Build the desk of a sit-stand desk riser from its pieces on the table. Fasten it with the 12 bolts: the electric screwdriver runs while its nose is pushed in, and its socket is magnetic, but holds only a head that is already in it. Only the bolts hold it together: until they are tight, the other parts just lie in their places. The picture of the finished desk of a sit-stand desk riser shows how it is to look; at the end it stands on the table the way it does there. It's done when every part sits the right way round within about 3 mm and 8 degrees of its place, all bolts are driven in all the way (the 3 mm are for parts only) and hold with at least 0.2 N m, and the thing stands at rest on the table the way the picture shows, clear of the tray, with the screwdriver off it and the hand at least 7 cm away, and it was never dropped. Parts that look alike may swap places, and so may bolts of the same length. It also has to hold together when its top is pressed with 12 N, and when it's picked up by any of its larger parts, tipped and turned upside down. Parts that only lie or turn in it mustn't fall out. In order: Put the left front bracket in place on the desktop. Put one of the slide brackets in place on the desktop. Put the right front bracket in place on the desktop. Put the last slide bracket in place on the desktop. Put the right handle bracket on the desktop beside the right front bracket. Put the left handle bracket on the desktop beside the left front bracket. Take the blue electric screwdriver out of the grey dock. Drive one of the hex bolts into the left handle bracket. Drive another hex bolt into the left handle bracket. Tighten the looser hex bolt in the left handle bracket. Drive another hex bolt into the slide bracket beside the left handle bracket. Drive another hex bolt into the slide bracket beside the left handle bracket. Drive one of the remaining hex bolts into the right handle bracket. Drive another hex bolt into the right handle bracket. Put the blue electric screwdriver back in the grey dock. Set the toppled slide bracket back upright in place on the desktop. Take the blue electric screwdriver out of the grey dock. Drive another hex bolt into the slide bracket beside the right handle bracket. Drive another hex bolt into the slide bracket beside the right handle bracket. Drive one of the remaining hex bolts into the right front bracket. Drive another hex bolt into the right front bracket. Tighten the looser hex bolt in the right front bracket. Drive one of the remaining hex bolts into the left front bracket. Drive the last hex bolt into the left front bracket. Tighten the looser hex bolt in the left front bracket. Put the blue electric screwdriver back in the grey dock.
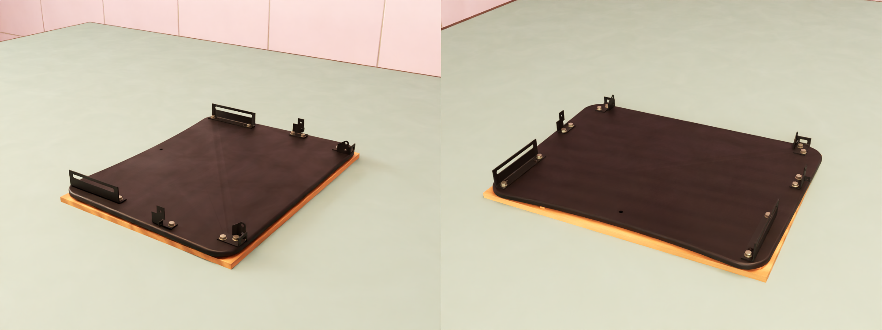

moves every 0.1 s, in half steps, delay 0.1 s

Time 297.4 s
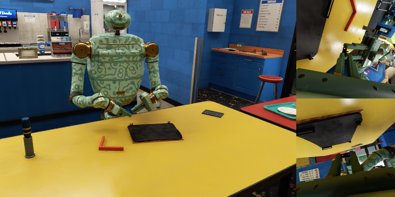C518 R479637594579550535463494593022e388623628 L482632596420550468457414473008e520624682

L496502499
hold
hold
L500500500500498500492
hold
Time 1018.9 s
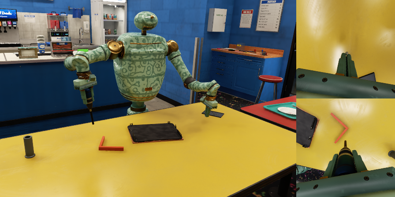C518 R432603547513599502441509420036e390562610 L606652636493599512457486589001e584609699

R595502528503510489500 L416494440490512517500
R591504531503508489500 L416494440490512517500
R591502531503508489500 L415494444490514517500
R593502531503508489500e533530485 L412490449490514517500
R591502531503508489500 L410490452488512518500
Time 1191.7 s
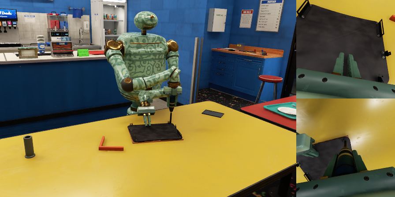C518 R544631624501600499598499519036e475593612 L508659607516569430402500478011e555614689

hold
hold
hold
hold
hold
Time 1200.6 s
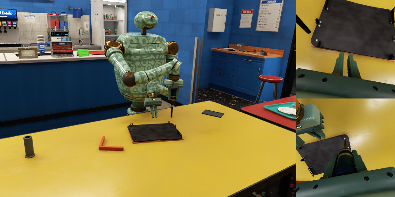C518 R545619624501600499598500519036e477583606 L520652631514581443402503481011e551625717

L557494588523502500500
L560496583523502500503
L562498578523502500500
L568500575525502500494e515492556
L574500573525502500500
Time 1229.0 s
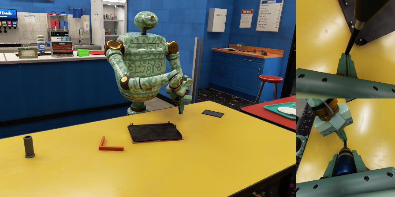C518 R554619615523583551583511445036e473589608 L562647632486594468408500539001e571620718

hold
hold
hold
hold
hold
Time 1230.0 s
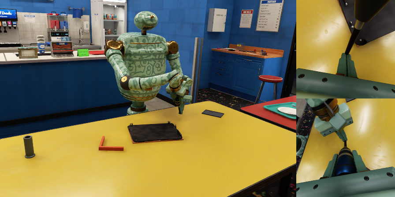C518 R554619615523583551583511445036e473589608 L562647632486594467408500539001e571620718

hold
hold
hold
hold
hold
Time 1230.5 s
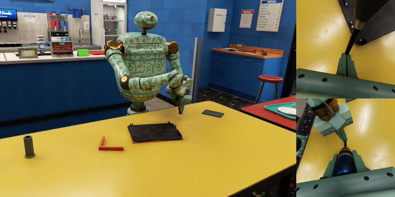C518 R554619615523583551583511445036e473589608 L562646632486594468408500539001e571620718

hold
hold
hold
hold
hold
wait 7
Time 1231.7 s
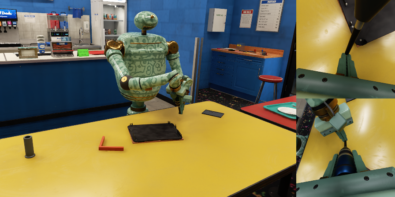C518 R554619615523583551583511445036e473589608 L562646632486594467408500539001e571620718

hold
hold
hold
hold
hold
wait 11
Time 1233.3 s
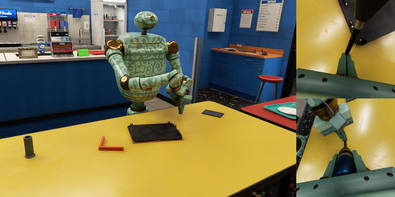C518 R554619615523583551583511445036e473589608 L562646632486594467408500539001e571620718

hold
hold
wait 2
L498498501500500500514
L498498501500500500511
R500496500 L500500500
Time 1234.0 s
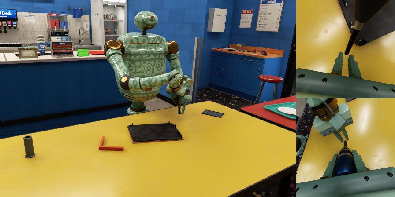C518 R554619615523583551583511445036e473589608 L562646632486594468408500539012e571620718

hold
R498494499
R494482491
R488464480
R488466480
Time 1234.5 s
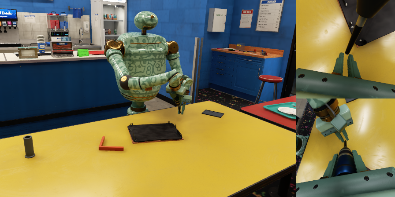C518 R553617614523583551583511445036e473589607 L562646632486594468408500539012e571620718

R494484491
L502486506
L506468513
L505472511
hold
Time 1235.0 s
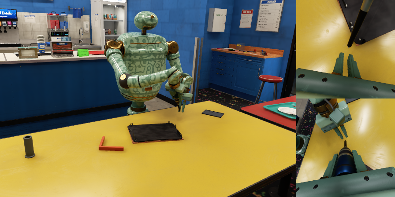C518 R552614612523583551583511445036e472586605 L563642634486593467408500539012e573620718

R500498500 L498498501
hold
hold
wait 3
B499500498
B496503488
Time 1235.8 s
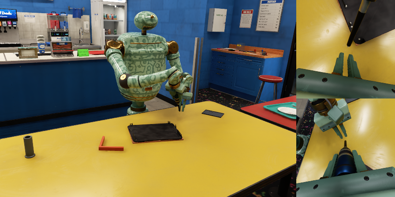C518 R552614612523583551583511445036e472586605 L563642634486594468408500539012e573619718

B491507472
B486510456
B482513444
L499498502 B480515437
B480515435
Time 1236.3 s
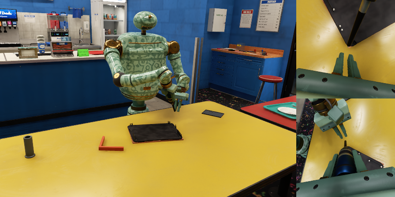C518 R540614611530583548575511435036e459586615 L553642632482594470414500551012e574619714

B481514439
B483512448
B487509460
B493505477
hold
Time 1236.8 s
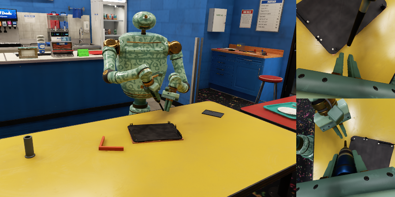C518 R519614614539583541560511421036e441586635 L537642632477594474426500567012e574619707

hold
hold
hold
hold
hold
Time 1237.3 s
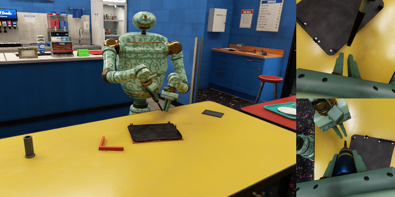C518 R518614614539583540559511420036e441586636 L536642631476594474427500568012e574619707

hold
hold
hold
hold
hold
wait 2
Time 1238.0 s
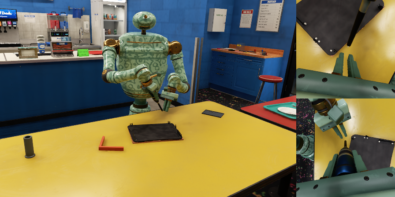C518 R518614614539583540559511420036e441586636 L536642631476594474427500568012e574619707

hold
hold
hold
hold
hold
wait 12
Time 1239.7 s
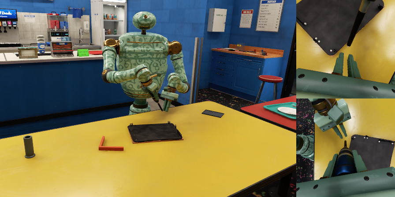C518 R518614614539583540559511420036e441586636 L536642631476594474427500568012e574619707

hold
hold
hold
hold
hold
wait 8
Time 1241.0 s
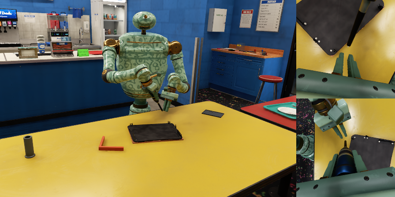C518 R518614614539583540559511420036e441586636 L536642631476594474427500568012e574619707

hold
hold
hold
hold
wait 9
R500488500 L499488502
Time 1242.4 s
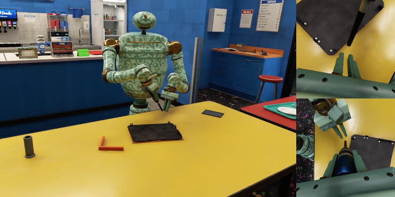C518 R518614614539583540559511420036e441586636 L536642631476594474427500568012e574619707

R498476499 L499474502
R490464486496496501500 L498452499
R481458468492492500500 L495434495498496501500e506484461
R467464447488490501500 L479436485496484499500
R459474432486488502500 L462450473491470498500
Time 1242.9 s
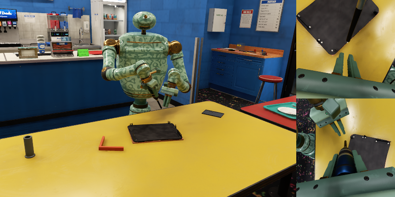C518 R516607611538584539561509421036e440581633 L535632631476593473426501567012e576617702

R457480425484484502500 L445468459485456498500e437502467
R459482424480482503500 L435482449479446499500
R467482432475476507500 L430490446475444500500
R481482445471470508500 L428496449474444503500
R507484473470466510500 L434512456472448505500
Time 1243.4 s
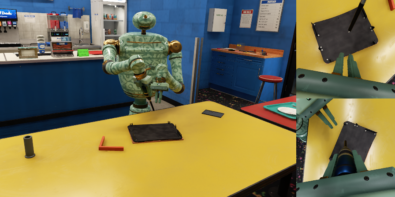C518 R505602591529591530574499432036e444569629 L520624620493588453405508531012e560617692

R533486508470466510500 L442528460473456507500
R554490539473468509500 L454554467477466508500
R562500560480472510500 L463578471481474507500
R566514567486476510500 L469590475483478505500
R564526568488482507500 L473590478483482505500
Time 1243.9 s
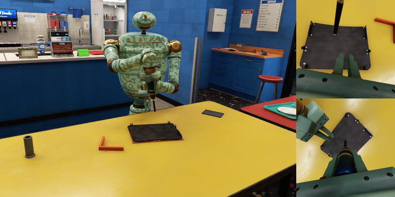C518 R514601595514598512591492459036e451568630 L506636609510576436401505490012e551615689

R560534569489484505500e540534525 L479586485487486506500
R558542569491486506500 L485578490491490505500
R558544569493486506500 L493558496
R558544569493486506500 L498538501498500501500
R557542567493486506500 L499522502
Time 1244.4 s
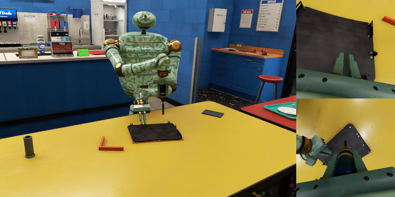C518 R530612614506600504596496474036e463576637 L501657605516570430403500477012e547614688

R550540561493488506500 L499512502
R537528544495492503500 L499504502501500502500
R522516527496494501500
R510508514
R503500505
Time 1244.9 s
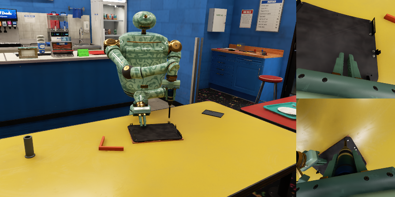C518 R542621628501600498599499483036e472580644 L501659605516570430403499477012e547614688

hold
hold
hold
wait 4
R500498500499500502500
hold
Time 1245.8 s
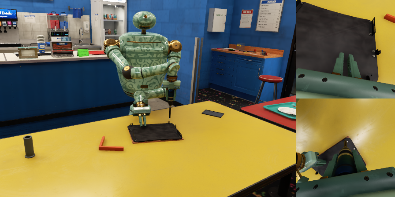C518 R542622628501600498599499484036e473581645 L500659605516570430403499477012e547614688

R501496502500500500500
hold
R498498501
hold
hold
hold
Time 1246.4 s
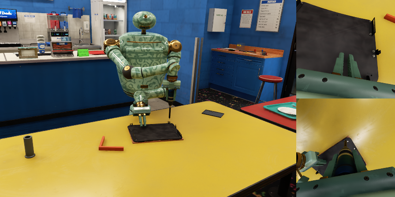C518 R542622628500600498599499484036e473580645 L500659605516570430403499477012e547614688

hold
hold
hold
hold
hold
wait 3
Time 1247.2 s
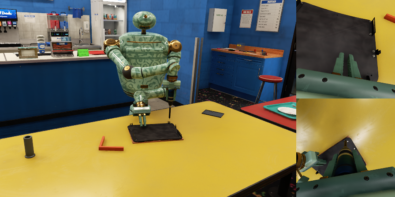C518 R542622628500600498599499484036e473580645 L500659605516570430403499477012e547614688

hold
hold
hold
hold
hold
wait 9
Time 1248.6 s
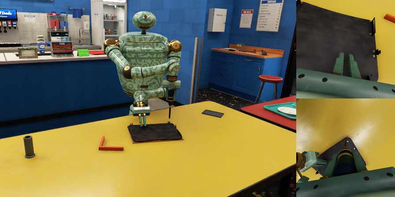C518 R542622628500600498599499484036e473580645 L500659605516570430403499477012e547614688

hold
hold
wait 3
R500498500
R500500500
R500502500
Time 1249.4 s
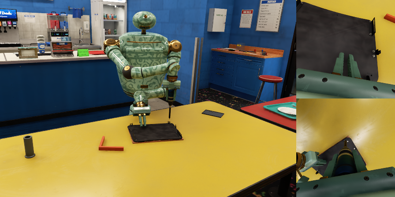C518 R542622628500600498599499484036e473580645 L500659605516570430403499477012e547614688

R499506498
R501508496
R501506496
R501506498
R499508498
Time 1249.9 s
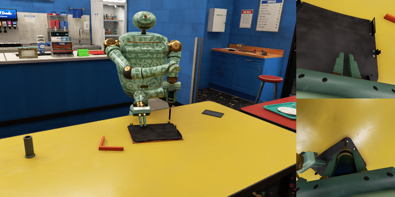C518 R543624627500600498599499484036e473581645 L500659605516570430403499477012e547614688

R498508499
R498508501
R498508501
R498506501
R498506501
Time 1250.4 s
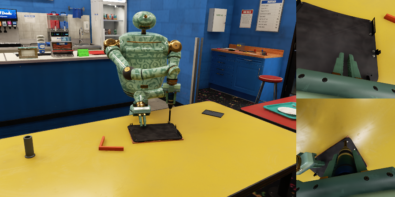C518 R543627627500600498599499484036e473582646 L500659605516570430403499477012e547614688

R498506501
R500504500
R500502500
R500502500
R500498500 L500500500500500500500
